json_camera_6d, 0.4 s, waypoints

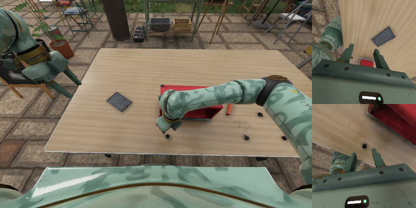R 56 111 494, -1 55 84, 79 -51 34, 46. L -327 -62 411, 22 61 77, 6 -79 61, 60. Base. Head 0 57. Camera 584, 0 -54 -84
{"right": {"position": [0.056, 0.111, 0.494], "rotation": [-0.617, -0.660, 0.428, 0.787, -0.513, 0.343], "gripper": 0.046}, "left": {"position": [-0.327, -0.062, 0.411], "rotation": [-0.975, 0.088, 0.206, 0.058, -0.791, 0.609], "gripper": 0.060}, "base": [0.000, 0.000, 0.000], "head": [0.001, 0.996]}

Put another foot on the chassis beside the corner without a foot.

{"right": {"position": [0.060, 0.144, 0.538], "rotation": [-0.631, -0.651, 0.421, 0.776, -0.527, 0.346], "gripper": 0.046}, "left": {"position": [-0.328, -0.062, 0.410], "rotation": [-0.975, 0.088, 0.206, 0.058, -0.791, 0.609], "gripper": 0.060}, "base": [0.000, 0.000, 0.000], "head": [0.001, 0.996]}
